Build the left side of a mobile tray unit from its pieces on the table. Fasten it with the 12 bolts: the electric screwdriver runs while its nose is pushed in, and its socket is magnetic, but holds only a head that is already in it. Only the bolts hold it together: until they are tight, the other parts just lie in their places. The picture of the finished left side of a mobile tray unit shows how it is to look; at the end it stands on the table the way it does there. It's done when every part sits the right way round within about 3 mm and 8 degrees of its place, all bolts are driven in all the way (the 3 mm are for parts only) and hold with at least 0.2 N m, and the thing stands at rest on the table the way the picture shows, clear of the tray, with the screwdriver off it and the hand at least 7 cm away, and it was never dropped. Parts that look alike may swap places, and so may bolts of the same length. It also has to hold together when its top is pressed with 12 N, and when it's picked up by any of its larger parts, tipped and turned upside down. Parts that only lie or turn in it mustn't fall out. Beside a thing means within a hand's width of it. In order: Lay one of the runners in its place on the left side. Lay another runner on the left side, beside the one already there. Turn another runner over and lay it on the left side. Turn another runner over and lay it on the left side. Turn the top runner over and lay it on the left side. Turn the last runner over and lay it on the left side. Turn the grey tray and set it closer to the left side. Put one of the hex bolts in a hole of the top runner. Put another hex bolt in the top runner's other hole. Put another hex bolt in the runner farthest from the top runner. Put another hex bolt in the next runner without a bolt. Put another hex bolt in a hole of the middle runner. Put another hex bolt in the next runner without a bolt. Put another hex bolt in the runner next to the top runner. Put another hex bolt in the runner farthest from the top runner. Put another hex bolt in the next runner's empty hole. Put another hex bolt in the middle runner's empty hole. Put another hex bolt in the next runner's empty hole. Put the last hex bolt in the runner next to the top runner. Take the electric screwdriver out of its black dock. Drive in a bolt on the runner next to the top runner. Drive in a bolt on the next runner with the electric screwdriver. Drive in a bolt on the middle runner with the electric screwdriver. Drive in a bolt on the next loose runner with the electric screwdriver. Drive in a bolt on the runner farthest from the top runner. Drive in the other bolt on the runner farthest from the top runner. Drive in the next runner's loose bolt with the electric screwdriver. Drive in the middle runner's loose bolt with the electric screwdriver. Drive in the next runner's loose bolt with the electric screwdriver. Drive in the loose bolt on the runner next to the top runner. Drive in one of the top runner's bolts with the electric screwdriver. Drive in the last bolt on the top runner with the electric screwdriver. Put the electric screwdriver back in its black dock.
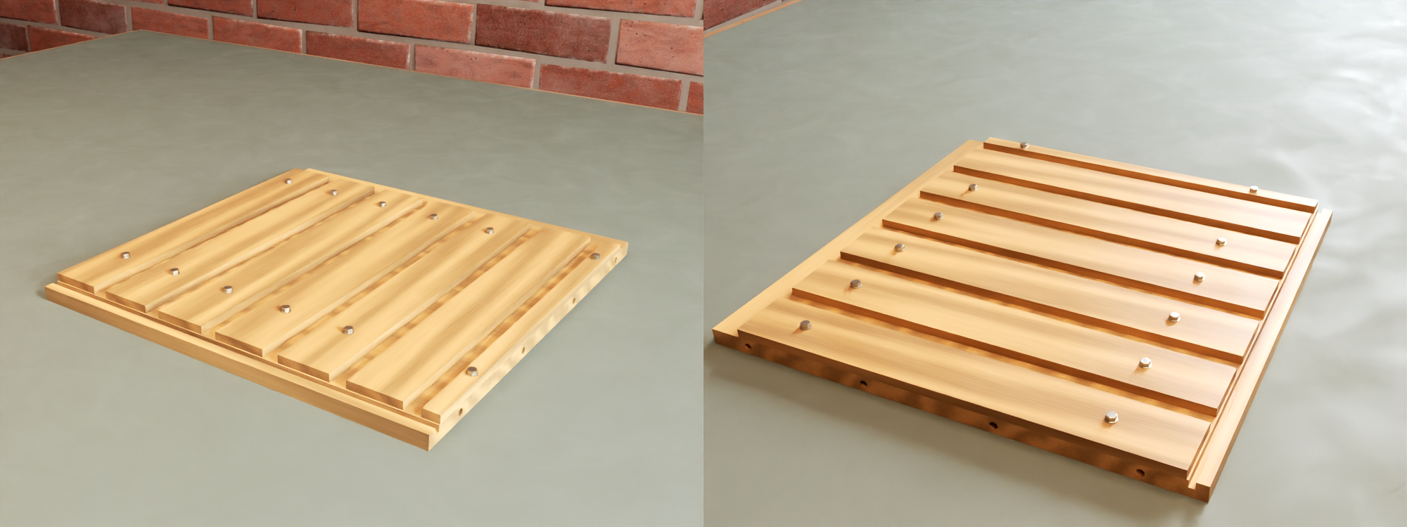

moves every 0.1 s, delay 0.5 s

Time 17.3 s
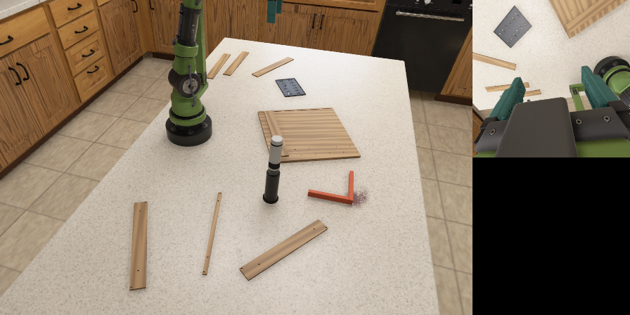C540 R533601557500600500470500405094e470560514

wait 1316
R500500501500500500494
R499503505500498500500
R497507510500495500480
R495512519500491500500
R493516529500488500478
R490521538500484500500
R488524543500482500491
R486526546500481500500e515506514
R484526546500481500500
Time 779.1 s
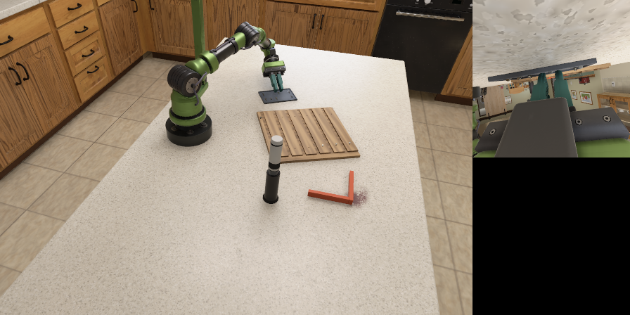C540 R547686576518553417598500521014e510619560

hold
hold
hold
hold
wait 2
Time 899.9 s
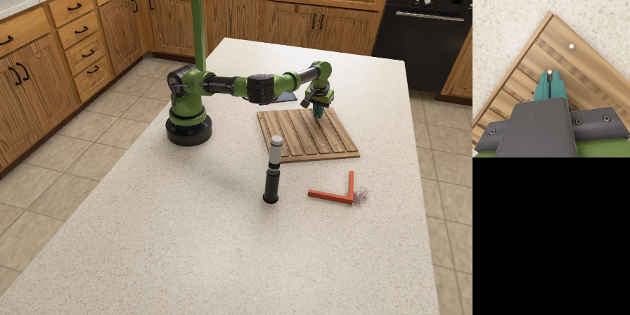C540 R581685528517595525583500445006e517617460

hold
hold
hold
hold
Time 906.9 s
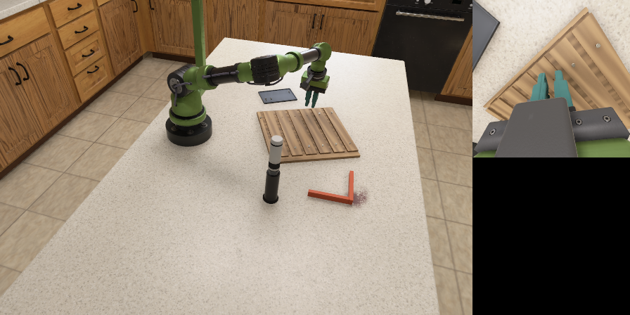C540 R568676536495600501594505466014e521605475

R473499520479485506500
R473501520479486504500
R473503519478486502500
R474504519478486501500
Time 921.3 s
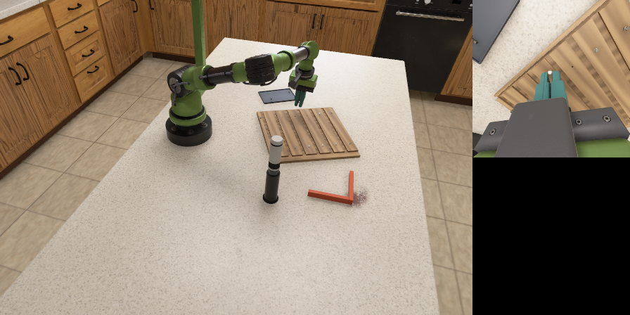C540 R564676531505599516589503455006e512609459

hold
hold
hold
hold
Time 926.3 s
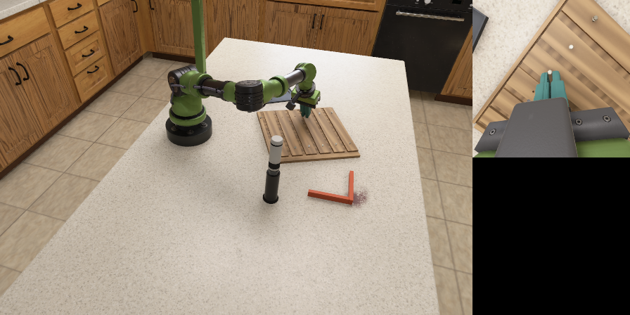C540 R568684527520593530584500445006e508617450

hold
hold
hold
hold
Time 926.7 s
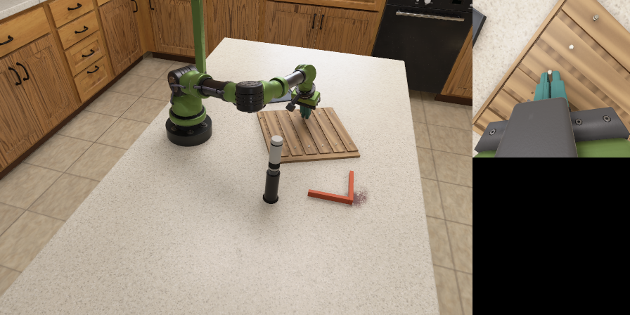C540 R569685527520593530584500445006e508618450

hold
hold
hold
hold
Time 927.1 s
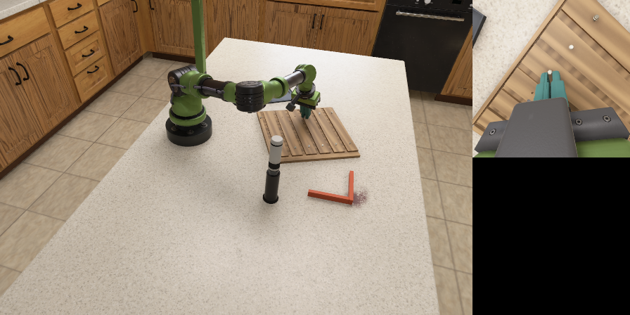C540 R569685527520593530584500445006e508618450

hold
hold
hold
hold
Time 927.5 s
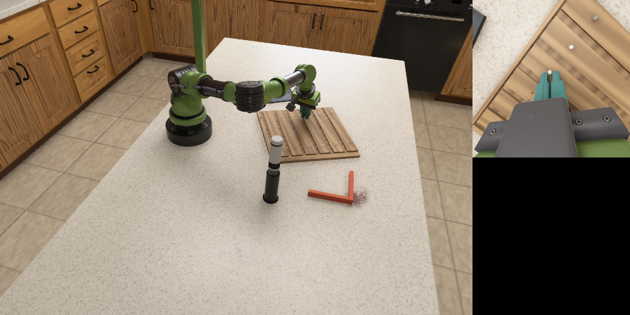C540 R569685527520593530584500445006e508617450

hold
hold
hold
hold
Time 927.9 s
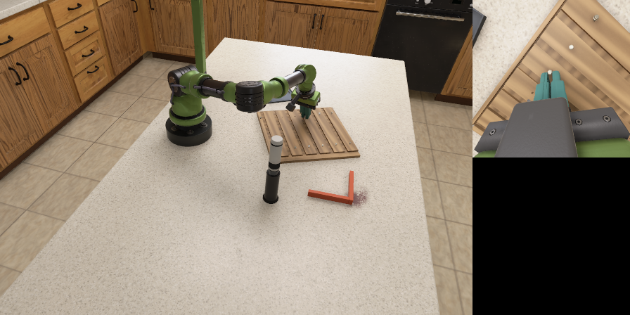C540 R569685527520593530584500445006e508617450

hold
hold
hold
hold
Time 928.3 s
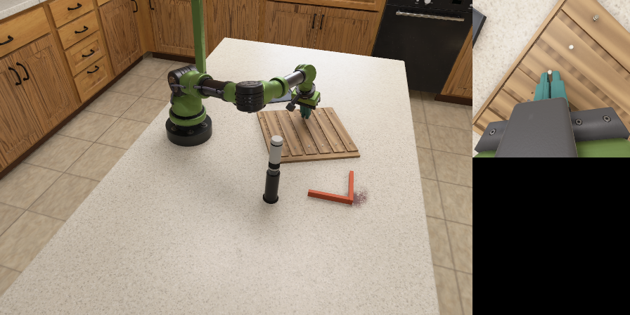C540 R569685527520593530584500445006e508618450

hold
hold
hold
hold
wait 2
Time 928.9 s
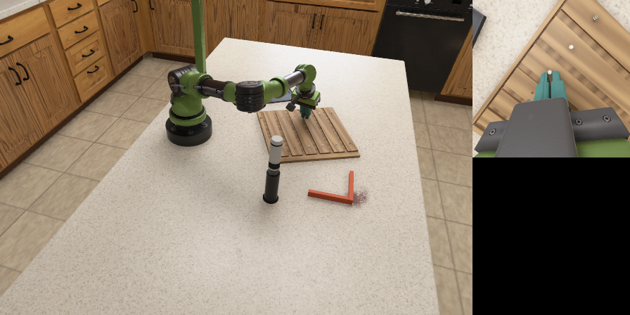C540 R569685527520593530584500445006e508618450

hold
hold
hold
hold
hold
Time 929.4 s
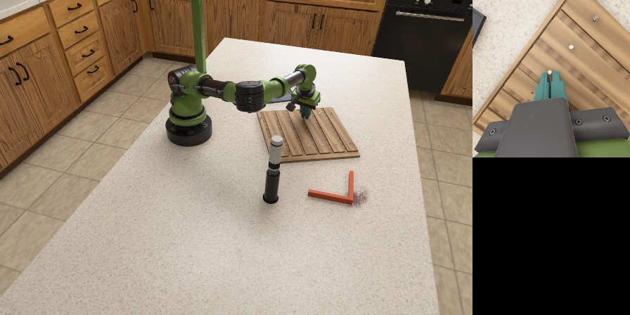C540 R569685527520593530584500445006e508618450

hold
hold
hold
hold
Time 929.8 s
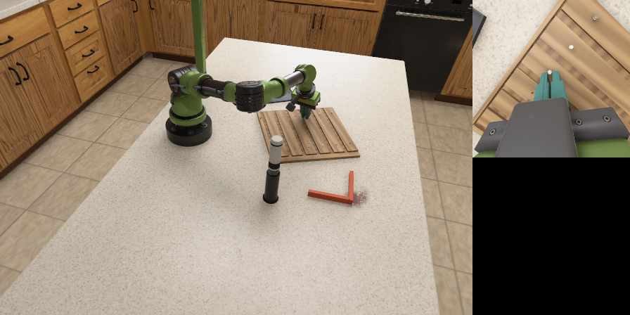C540 R569685527520593530584500445006e508618450

hold
hold
hold
hold
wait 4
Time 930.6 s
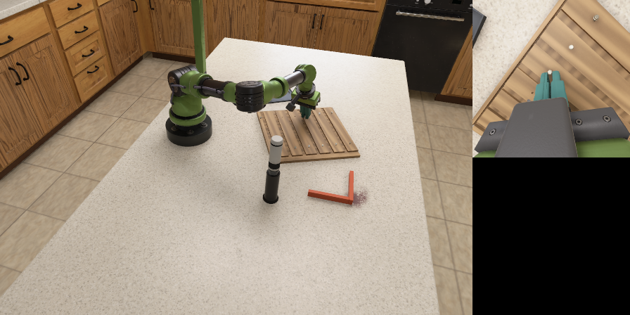C540 R569685527520593530584500445006e508618450

hold
hold
hold
hold
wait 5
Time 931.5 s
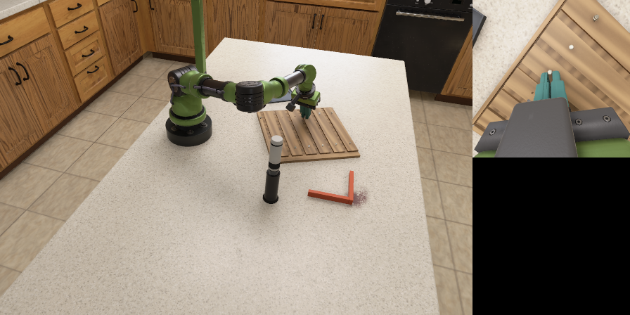C540 R569685527520593530584500445006e508618450

hold
hold
hold
hold
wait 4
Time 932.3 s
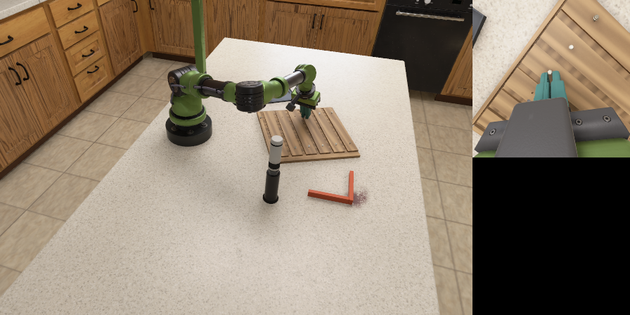C540 R569685527520593530584500445006e508618450

hold
hold
hold
hold
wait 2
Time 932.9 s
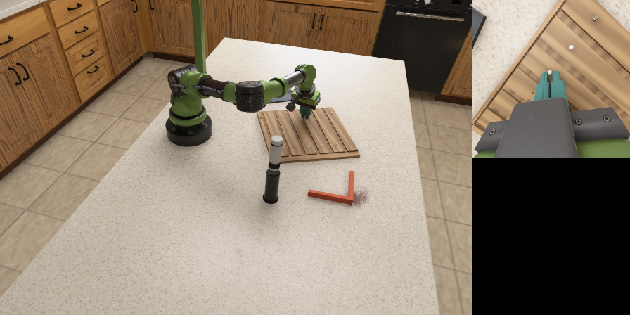C540 R569685527520593530584500445006e508618450

hold
hold
hold
hold
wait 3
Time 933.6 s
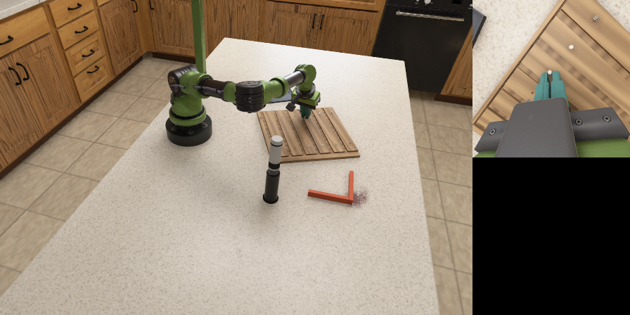C540 R569685527520593530584500445006e508618450

hold
hold
hold
hold
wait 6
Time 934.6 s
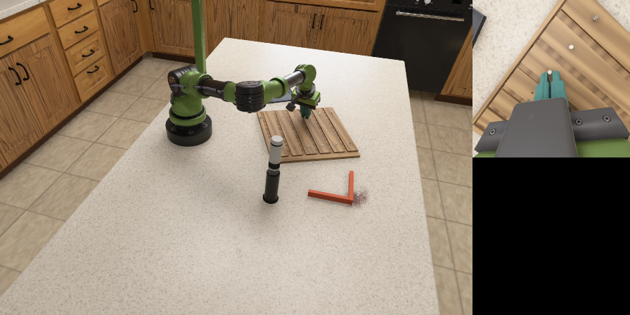C540 R569685527520593530584500445006e508618450

hold
hold
hold
hold
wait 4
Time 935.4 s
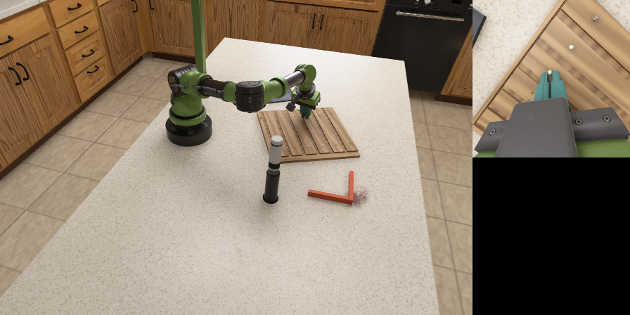C540 R569685527520593530584500445006e508618450

hold
R500500500500500500514
R500500500500500500508
hold
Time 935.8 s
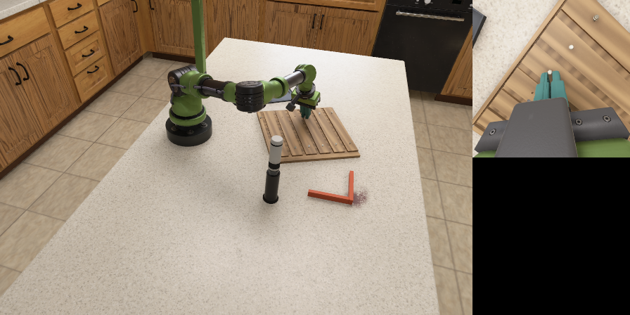C540 R569685527520593530584500445006e508618450

hold
R500499500
R499497500
R499493501
R498489504497499501500
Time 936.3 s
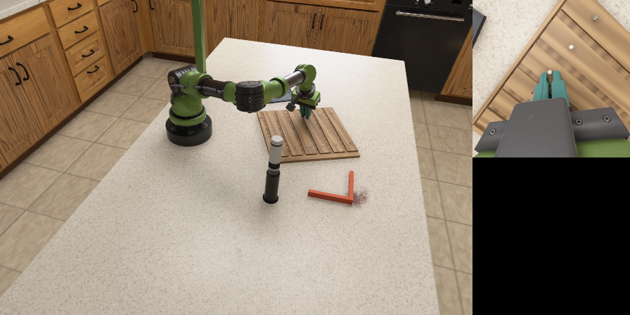C540 R569685527520593530584500445020e508618450

R497486509493497503500e509485515
R494486517488494505500
R493487523484492506500
R492490527479490506500
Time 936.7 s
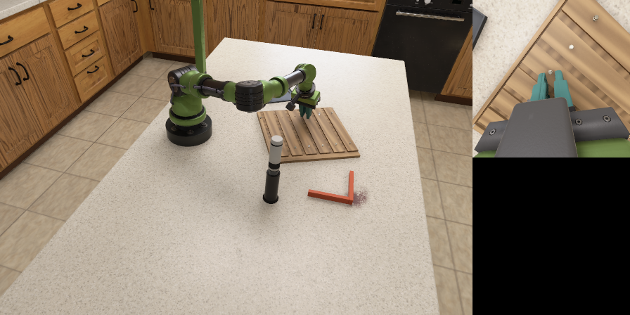C540 R568683527520593530584500445014e508617450

R492493530476489506500
R491496532475488506500e522482571
R491498532475487505500
R492500533475486503500
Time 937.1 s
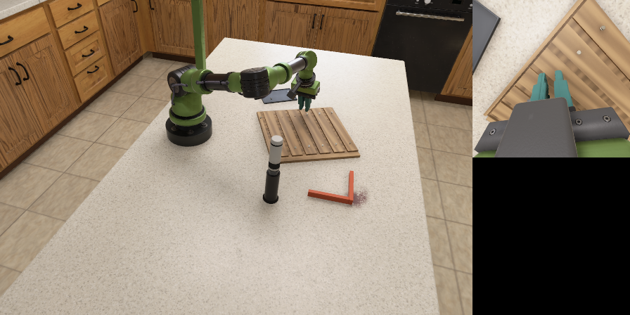C540 R566677533512598515588497452014e515608462

R492500534475486502500
R493500533475486501500
R494500533474485500500
R495502535474484499500
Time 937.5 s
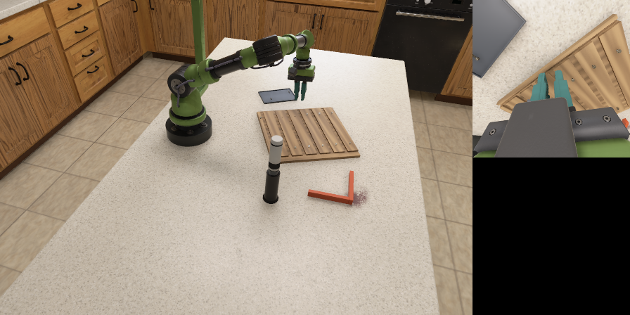C540 R562675546504598481595490471014e524599492

R495504536475484498500
R496507534477485497500
R496509530480486497500
R497510523484489497500
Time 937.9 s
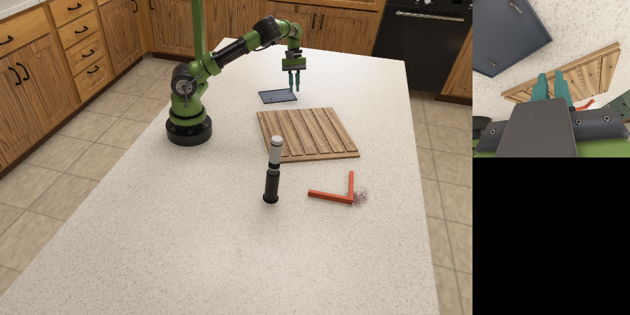C540 R560675560510584447599486496014e523600525

R498511516489493497500e488525525
R499511509494496498500
R500509503498498500500
R500505500
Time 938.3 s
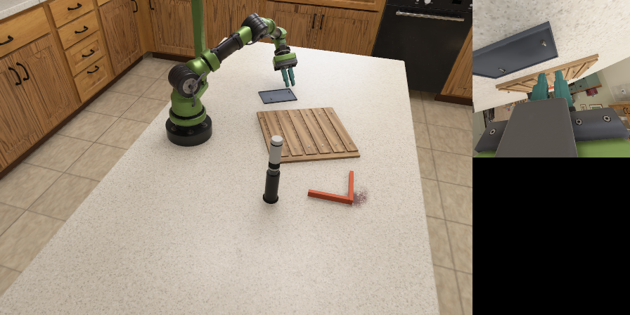C540 R558678574526561426596486522014e513610553

R500502500
hold
hold
hold
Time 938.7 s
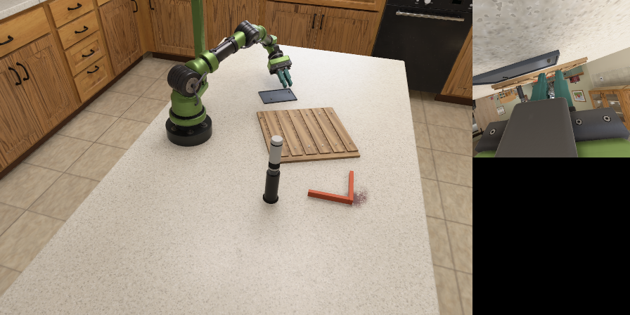C540 R557682579533552421594486531014e509618560

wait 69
R501501500
R502503499500501500500
R502505498
R502506498500501500500
R502506498500501500500
R502504499
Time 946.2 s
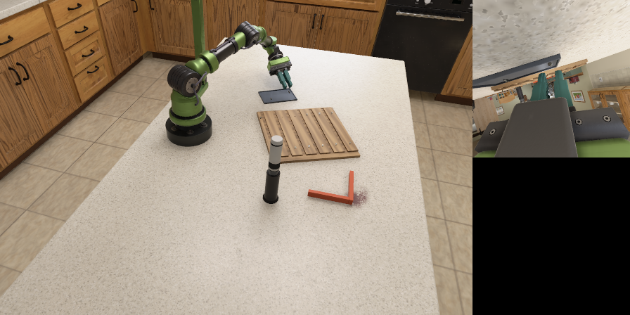C540 R557683579533553422594486531014e510618560

R501502500
R500501500
hold
R500500500500500500486
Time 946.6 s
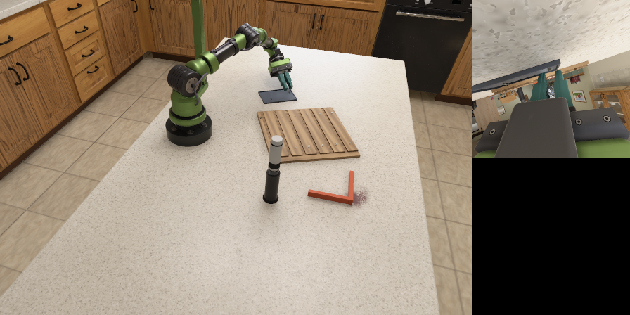C540 R558685578532552421595486529014e510621560

hold
hold
hold
hold
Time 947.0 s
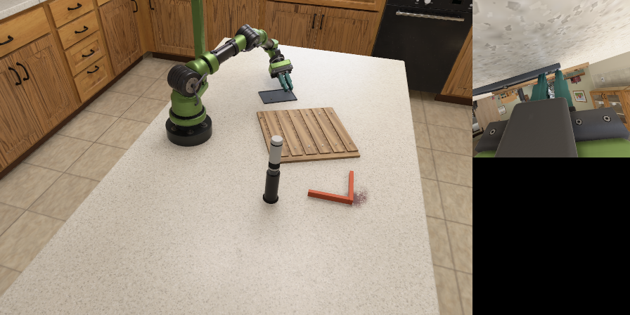C540 R558686578532552421595486529014e510621560

hold
hold
hold
hold
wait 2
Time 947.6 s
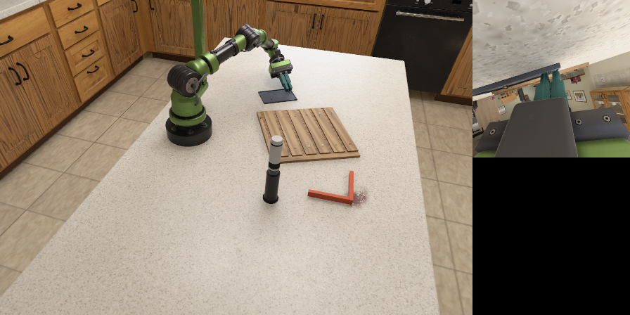C540 R558686578532552421595486529006e510621560

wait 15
R500499500
R500495500
R500490498501501500500
R499485495504503501500e506485488
R499483489507505501500
R498483480512508502500
R497486473517511503500
R497490468522514502500
R497494466524515502500e523476428
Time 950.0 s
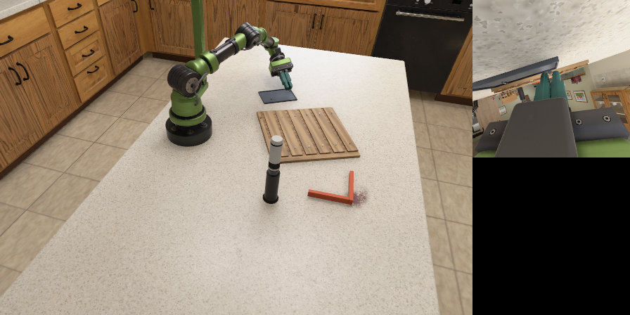C540 R558682577530555422595486527006e511617558

R497497466525515502500
R498498466525515501500
R499499465525515499500
R499499465525514498500e497500417
